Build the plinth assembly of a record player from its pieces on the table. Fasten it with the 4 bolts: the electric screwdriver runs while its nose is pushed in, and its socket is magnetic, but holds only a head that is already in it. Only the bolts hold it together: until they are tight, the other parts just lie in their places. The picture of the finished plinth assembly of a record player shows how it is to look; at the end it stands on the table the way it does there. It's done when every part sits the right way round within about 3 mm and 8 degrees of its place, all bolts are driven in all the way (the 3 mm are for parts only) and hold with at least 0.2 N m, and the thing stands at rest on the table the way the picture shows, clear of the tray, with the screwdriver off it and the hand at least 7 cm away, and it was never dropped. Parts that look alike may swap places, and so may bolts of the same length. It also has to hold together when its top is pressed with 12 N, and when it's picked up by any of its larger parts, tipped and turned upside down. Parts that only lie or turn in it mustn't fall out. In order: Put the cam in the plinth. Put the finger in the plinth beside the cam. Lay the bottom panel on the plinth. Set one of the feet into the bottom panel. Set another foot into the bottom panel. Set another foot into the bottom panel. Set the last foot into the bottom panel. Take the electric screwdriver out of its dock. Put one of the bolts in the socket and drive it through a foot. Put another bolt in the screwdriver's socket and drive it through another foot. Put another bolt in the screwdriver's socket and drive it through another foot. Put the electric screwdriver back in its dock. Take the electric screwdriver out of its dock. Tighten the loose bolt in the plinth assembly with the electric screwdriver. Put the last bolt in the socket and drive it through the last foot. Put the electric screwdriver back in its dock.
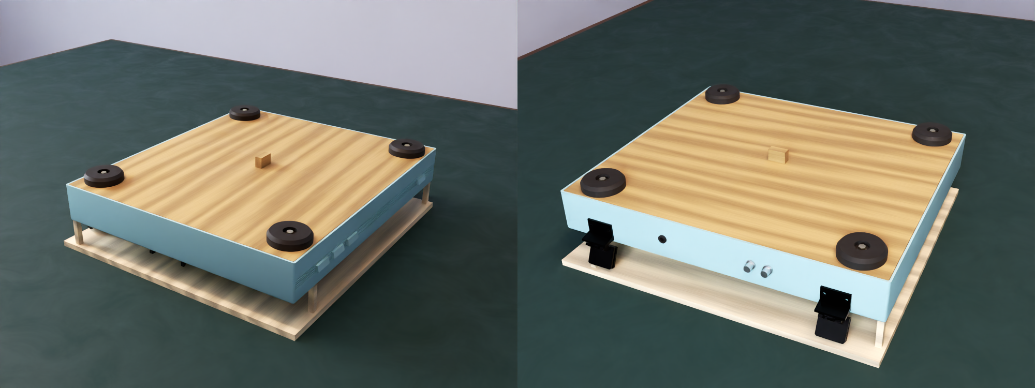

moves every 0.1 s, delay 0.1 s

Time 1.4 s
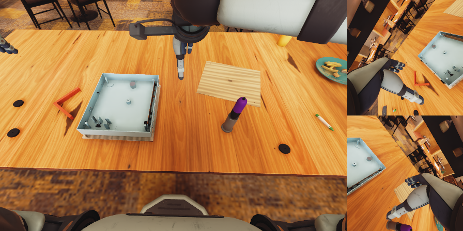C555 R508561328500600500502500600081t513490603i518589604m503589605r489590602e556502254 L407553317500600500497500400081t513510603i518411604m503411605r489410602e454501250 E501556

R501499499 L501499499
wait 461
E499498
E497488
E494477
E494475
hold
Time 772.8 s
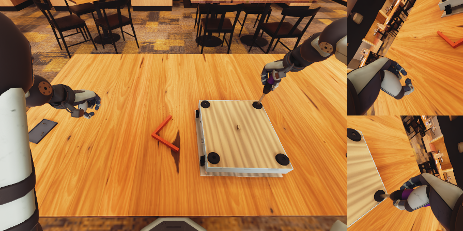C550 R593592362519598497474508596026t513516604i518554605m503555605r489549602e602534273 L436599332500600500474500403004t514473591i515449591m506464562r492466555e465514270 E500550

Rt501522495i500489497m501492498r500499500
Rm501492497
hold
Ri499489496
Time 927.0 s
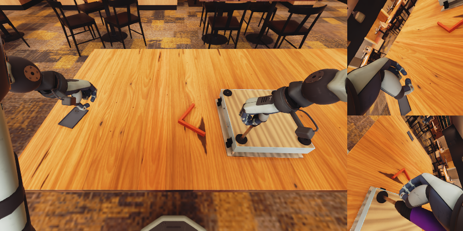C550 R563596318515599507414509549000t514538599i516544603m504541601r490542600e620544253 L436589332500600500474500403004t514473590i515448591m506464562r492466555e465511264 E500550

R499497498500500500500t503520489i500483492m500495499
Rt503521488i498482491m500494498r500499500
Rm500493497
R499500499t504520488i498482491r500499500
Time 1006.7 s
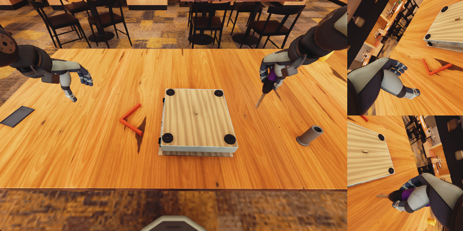C550 R575573341521598501465506594025t513512604i517551605m504549606r489543602e605525258 L436574332500600501474501403058t513496605i518426605m504425605r490425602e459505253 E500550

hold
hold
hold
Rt500519497
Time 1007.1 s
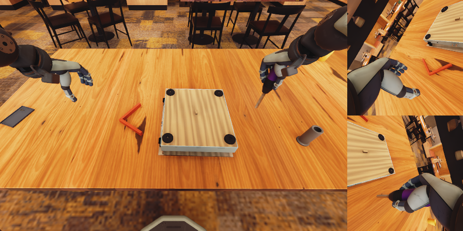C550 R575573341521598501465506594025t513512604i517551605m503548605r489543602e605525258 L436574332500600501474501403058t513496605i518426605m504425605r490425602e459505253 E500550

hold
hold
hold
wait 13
R497499498
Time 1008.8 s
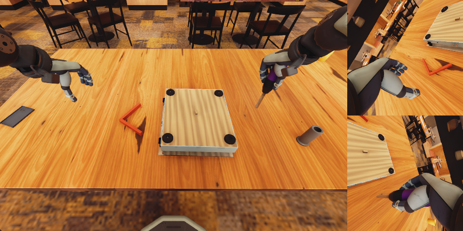C550 R575573341521598501465506594025t513512605i517551605m503548605r489543602e605525258 L436574332500600501474501403058t513496605i518426605m504425605r490425602e459505253 E500550

R490500496
R479501493500499500500
R467503490500498500500t500520496
R457504488501497500500
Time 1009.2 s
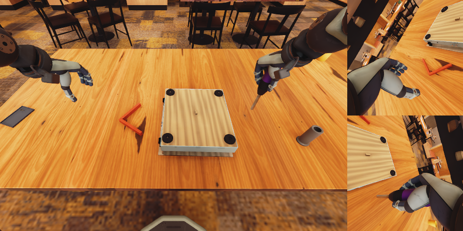C550 R570574339521598501465506593025t513512605i517551605m503548605r489543602e603525258 L436574332500600500474501403058t513496605i518426605m504425605r490425602e458505253 E500550

R452505487501497500500
R450506487500497501500
R450506487500497501500
R451505487500497500500e476492514
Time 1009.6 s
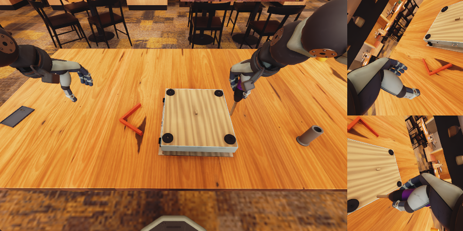C550 R550577335520598503461506592025t513512604i517551605m503548605r489543602e597521261 L436574332500600501474501403058t513496605i518426605m504425605r490425602e459505253 E500550

R451505487500497500500
R450505486500497501500
R451505485501496501500
R452504485501496500500
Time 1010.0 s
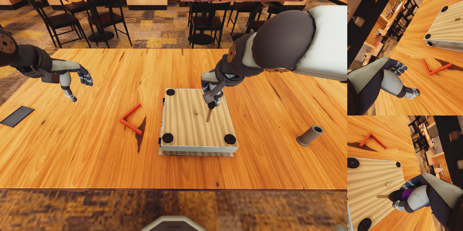C550 R529580329520598504457505590025t513512604i517551605m503548605r489543602e586517266 L436574332500600500474501403058t513496605i518426605m504425605r490425602e459505253 E500550

R451504485500497500500
R450505486500497501500
R453505488501497501500
R460505490501498501500
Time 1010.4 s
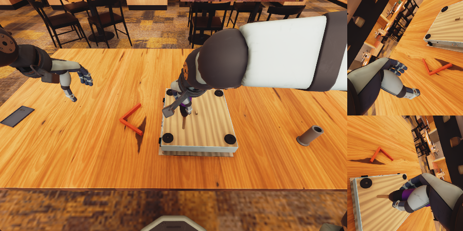C550 R508582324519598506452504588025t513512604i517551605m503548605r489543602e571513270 L436574332500600501474501403058t513496605i518426605m504425605r490425602e459505253 E500550

R471509492500498500500e476503510
R483513494
R493514497
R499512499
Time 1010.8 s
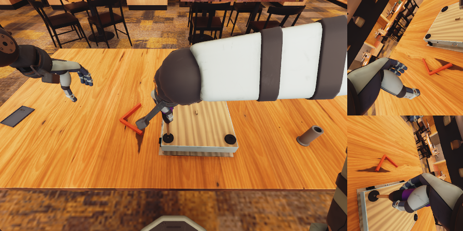C550 R497587321519598506450504587025t513512604i517551605m503548605r489543602e560514273 L436575332501600501474501403058t513496605i518426605m504425605r490425602e459505253 E500550

R501507499
R501501498
hold
hold
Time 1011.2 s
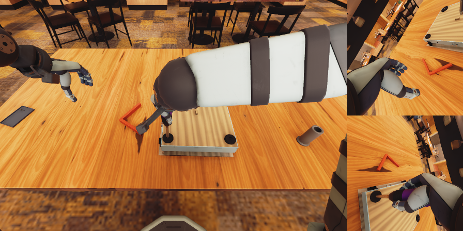C550 R497590321519598506450504587025t513512604i517551605m503548605r489543602e559515274 L436575332501600500474501403058t513496605i518426605m504425605r490425602e459505253 E500550

hold
hold
hold
hold
Rt500519496
hold
hold
hold
Rm501492496
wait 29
R501500499
R501502500501500501500
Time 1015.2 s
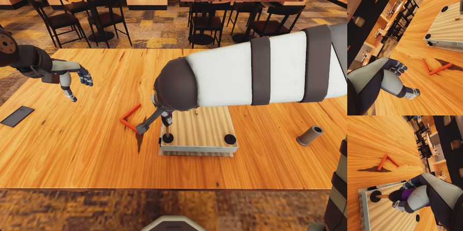C550 R497590321519598506450504587025t513512604i517550605m503548605r489543602e559515274 L436575332501600501474501403058t513496605i518426605m504425605r490425602e459505253 E500550

R501503500
R501503500501500500500
R500502499
hold
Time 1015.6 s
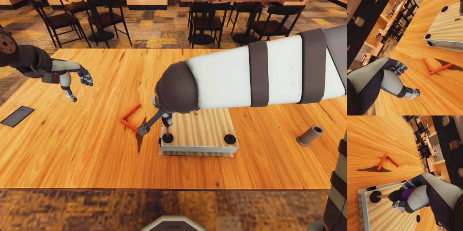C550 R497592322519598508450503587025t513512604i517550605m503548605r489543602e559515275 L436575332501600501474501403058t513496605i518426605m504425605r490425602e459505253 E500550

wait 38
R501499499
R501500499
R501501498
R501502498
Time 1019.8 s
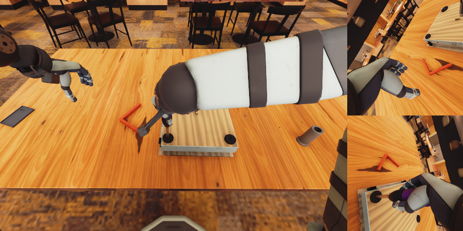C550 R497592322519598508450503587025t513512604i517550605m503548605r489543602e559515275 L436575332501600501474501403058t513496605i518426605m504425605r490425602e459505253 E500550

R501502499
R501503499t501520497
hold
hold
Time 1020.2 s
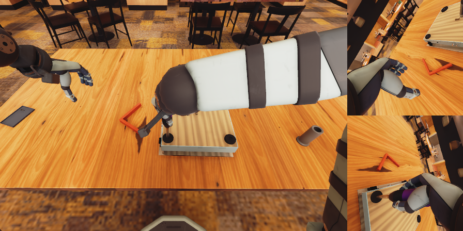C550 R497593322519598508450503587025t512512604i517550605m503548605r489543602e559516276 L436575332501600501474501403058t513496605i518426605m504425605r490425602e459505253 E500550

hold
hold
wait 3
Re494492489
hold
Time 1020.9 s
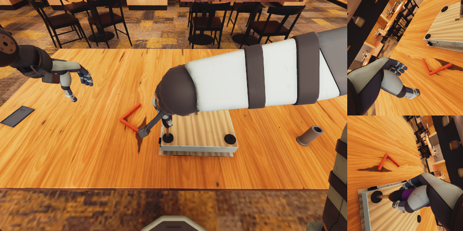C550 R497593322519598508450503587025t512512605i517550605m503548605r489543602e559516276 L436575333501600501474501403058t513496605i518426605m504425605r490425602e459505253 E500550

hold
Rt502520496
hold
hold
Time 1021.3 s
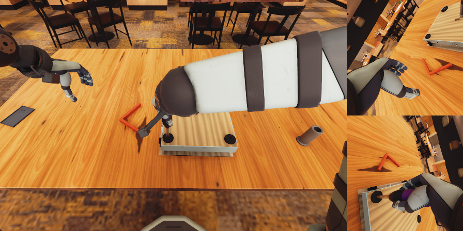C550 R497593322519598508450503587025t512512604i517550605m503548605r489543602e557513273 L436575333501600501474501403058t513496605i518426605m504425605r490425602e459505253 E500550

hold
hold
hold
hold
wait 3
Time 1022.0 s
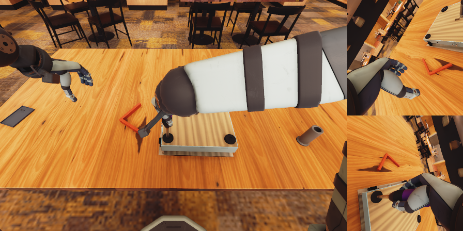C550 R497593322519598508450503587025t512512604i517550605m503548605r489543602e557513273 L436575333501600501474501403058t513496605i518426605m504425605r490425602e459505253 E500550

hold
hold
hold
hold
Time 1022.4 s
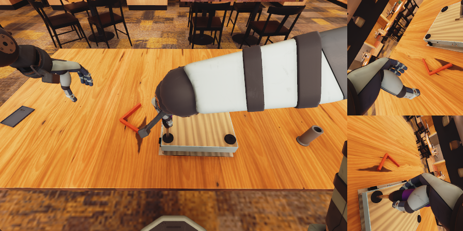C550 R497593322519598508450503587025t513512604i517550605m503548605r489543602e557513273 L436575333501600501474501403058t513496605i518426605m504425605r490425602e459505253 E500550

hold
hold
hold
hold
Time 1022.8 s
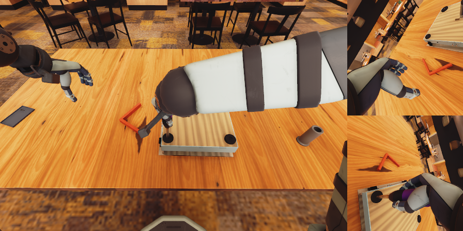C550 R497593322519598508450503587025t513512604i517550605m503548605r489543602e557513273 L436575333501600501474501403058t513496605i518426605m504425605r490425602e459505253 E500550

hold
hold
hold
hold
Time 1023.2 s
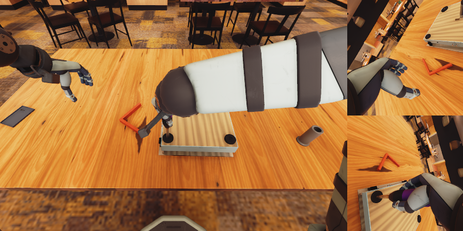C550 R497593322519598508450503587025t513512604i517550605m503548605r489543602e557513273 L436575333501600501474501403058t513496605i518426605m504425605r490425602e459505253 E500550

hold
hold
hold
hold
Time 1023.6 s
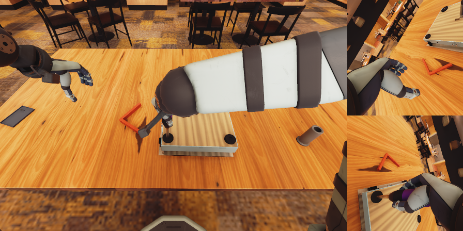C550 R497593322519598508450503587025t513512604i517550605m503548605r489543602e557513273 L436575333501600501474501403058t513496605i518426605m504425605r490425602e459505253 E500550

hold
hold
hold
R501502499t503527494i499484493m501491495
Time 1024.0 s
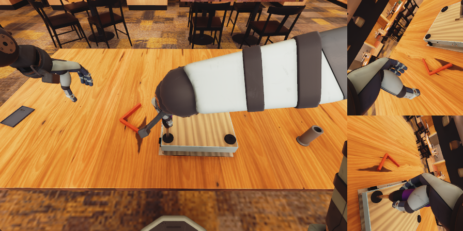C550 R497593322519598508450503587025t513512604i517550605m503548605r489543602e557513273 L436575333501600501474501403058t513496605i518426605m504425605r490425602e459505253 E500550

R501505499t504537489i499479490m501488494
R501508499t504537488i499478490
R501509499t504540486i500475489m500484493r500497500
R501508499m500484493r500496500
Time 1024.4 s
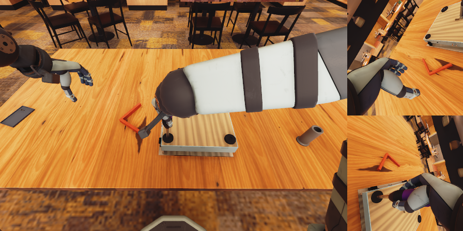C550 R497594322519598508450503587024t512512604i518549605m504548605r489543602e557514273 L436575333501600501474501403058t513496605i518426605m504425605r490425602e459505253 E500550

R503508499t513541485
R505509499t518541485i498479489m497483492
R505509499t519542485
Rt510542485m499486493
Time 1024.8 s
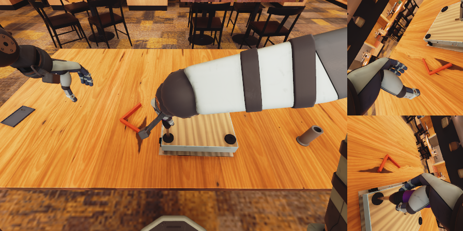C550 R497595322517598508449502586024t506511604i518547605m505548606r489540602e557514274 L436575333501600501474501403058t513496605i518426605m504425605r490425602e459505254 E500550

R502510498t507542485i498478489
hold
hold
R503509498
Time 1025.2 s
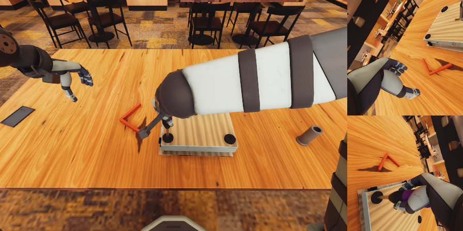C550 R497595322518598508450502587024t508511604i518548605m507548606r489540602e556514274 L436575333501600501474501403058t513496605i518426605m504425605r490425602e459505254 E500550

hold
hold
hold
hold
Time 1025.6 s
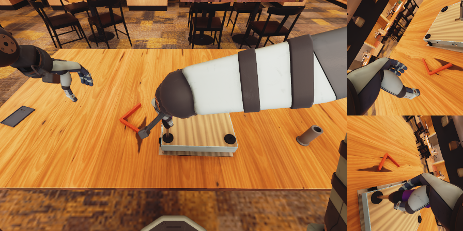C550 R497594322518598508450502587024t508511604i519548605m507548606r489540602e556514274 L436575333501600501474501403058t513496605i518426605m504425605r490425602e459505254 E500550

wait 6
R502510498
hold
hold
R502509498
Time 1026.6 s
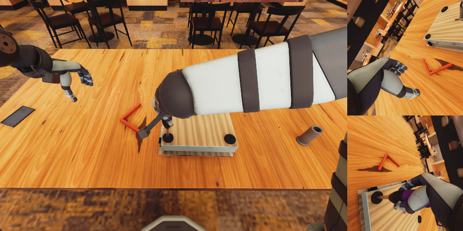C550 R497595322518598508450502587024t508511604i519548605m507548606r489540602e556514274 L436575333501600501474501403058t513496605i518426605m504425605r490425602e459505254 E500550

hold
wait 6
R503510498
hold
hold
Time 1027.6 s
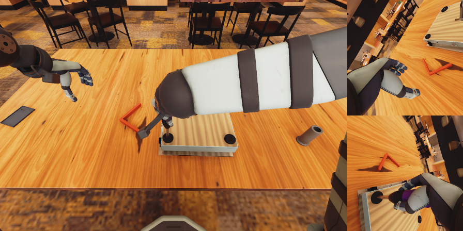C550 R497594322518598508450502587024t508511604i519548605m507548606r489540602e556514274 L436575333501600501474501403058t513496605i518426605m504425605r490425602e459505254 E500550

R502509498
hold
hold
hold
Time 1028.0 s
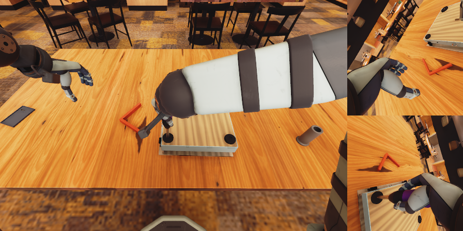C550 R497594322518598508450502587024t508511604i519548605m507548606r489540602e556514274 L436575333501600501474501403058t513496605i518426605m504425605r490425602e459505254 E500550

hold
hold
Re471480463
hold
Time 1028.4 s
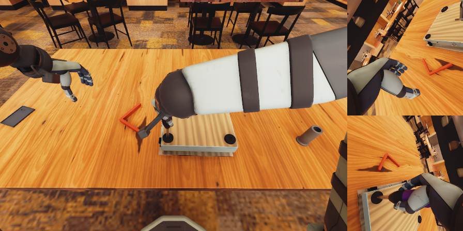C550 R497594322518598508450502587024t508511604i519548605m507548606r489540602e556514274 L436575333501600501474501403058t513496605i518426605m504425605r490425602e459505254 E500550

hold
R503507498t507537488i498480491m497487494
R504503499t507534491i498483492m497488495
R503499498t506531492i498484493m498489495
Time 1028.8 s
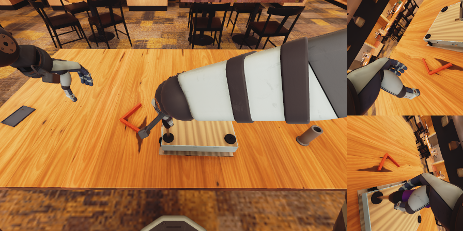C550 R497594322519598508450502587024t508511604i518548605m506548606r489540602e550509264 L436575333501600501474501403058t513496605i518426605m504425605r490425602e459505254 E500550

R502499498t505529493i500484493
Rt503528494m501490496
Rt501527494i502484494
Rt501526495
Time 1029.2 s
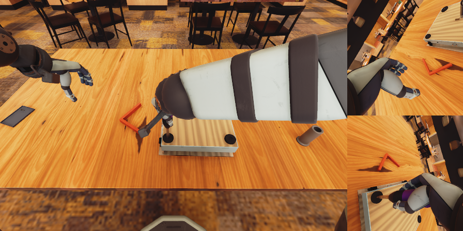C550 R497593322519598508450503587024t510511604i518549606m503547606r489540602e550508263 L436574333501600501474501403058t513496605i518426605m504425605r490425602e459505253 E500550

Rt501525495i498485494
Rt500525495
hold
Rt500524495
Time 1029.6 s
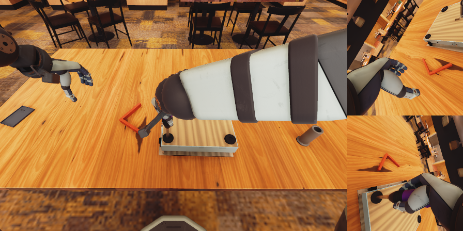C550 R497594322518598508450502587024t509511604i518549606m502547606r489540602e550508263 L436575333501600501474501403058t513496605i518426605m504425605r490425602e459505253 E500550

hold
Rt499524495m502490495
hold
hold
Rt499524495m501490495
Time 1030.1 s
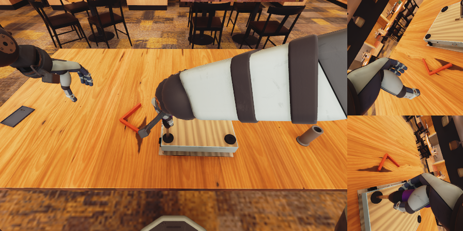C550 R497594322518598508450502587024t509511604i519549606m503547607r489540602e550508263 L436575333501600501474501403058t513496605i518426605m504425605r490425602e459505253 E500550

hold
hold
Rm500491495
hold
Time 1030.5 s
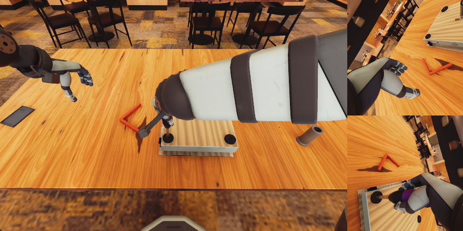C550 R497594322518598508450502587024t508511604i519548606m504548607r489540602e550508262 L436575333501600501474501403058t513496605i518426605m504425605r490425602e459505253 E500550

hold
Rm500490496
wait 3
Rt499523495
hold
R502501498
R502498498
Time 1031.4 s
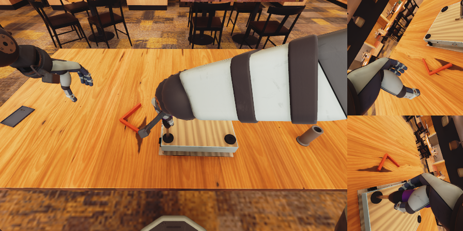C550 R497594322518598508450502587024t507511604i519548606m504548607r489540602e550508263 L436575333501600501474501403058t513496605i518426605m504425605r490425602e459505253 E500550

R502493498
R502488498e509501503
R502485498
Rm500490495
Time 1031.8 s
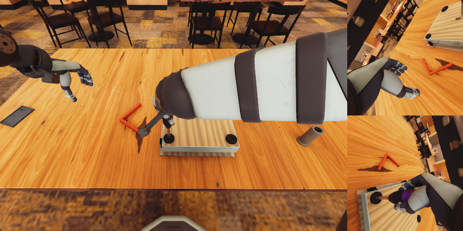C550 R498592321519598508450503587024t506511604i519548606m504548607r489540602e552508262 L436575332501600500474501403058t513496605i518426605m504425605r490425602e459505253 E500550

Rt501524495
hold
hold
hold
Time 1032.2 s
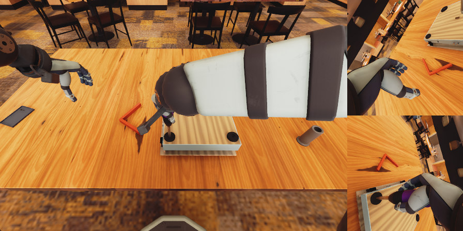C550 R498590321519598508450503587024t506511604i519548606m504548607r489540602e553508262 L436574332501600501474501403058t513496605i518426605m504425605r490425602e459505253 E500550

R500499499
R500501499t502524496
R500502499
R501503499
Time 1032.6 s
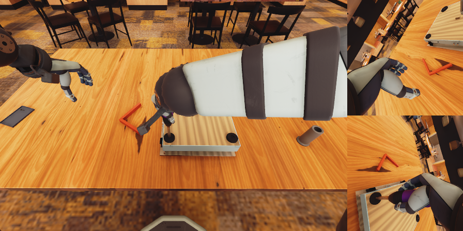C550 R497590321519598508450503587024t506511604i519548606m504548607r489540602e552508262 L436574332501600501474501403058t513496605i518426605m504425605r490425602e459505253 E500550

R501504499
R501504499500497500500
R500502498500491500500
R500498498500488500500
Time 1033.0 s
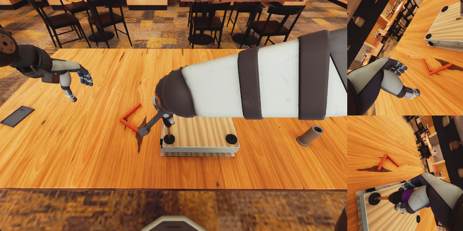C550 R497592322519598508449503586024t506511604i519547606m504548607r489540602e552508264 L436575332501600500474501403058t513496605i518426605m504425605r490425602e459505253 E500550

R501495498500490500500
R501492499t503524495
R500491499500504500500e500500499
R500492499500508500500
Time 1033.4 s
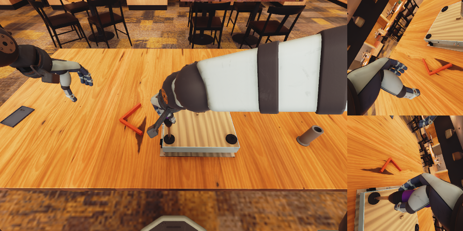C550 R497591321518598510438503579024t506511604i519547606m504548607r489540602e556508264 L436574332501600500474501403058t513496605i518426605m504425605r490425602e459505253 E500550

hold
R501498499500502500500
hold
hold
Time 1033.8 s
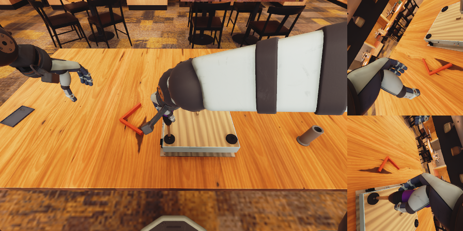C550 R497589321518598509444503583024t506511604i519547606m504548607r489540602e556508264 L436574332501600501474501403058t513496605i518426605m504425605r490425602e459505253 E500550

hold
Rt504524496
hold
hold
hold
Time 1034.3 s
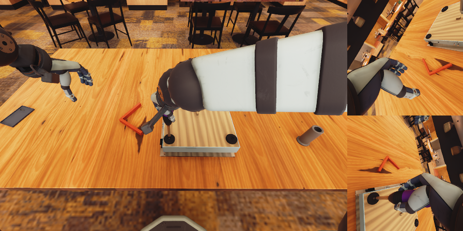C550 R497589322518598509444503583024t506511604i519547606m504548607r489540602e556508263 L436574332501600501474501403058t513496605i518426605m504425605r490425602e459505253 E500550

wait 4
R501495499
R500487499
R503478499e508497495
R510470501500501500500e518499499
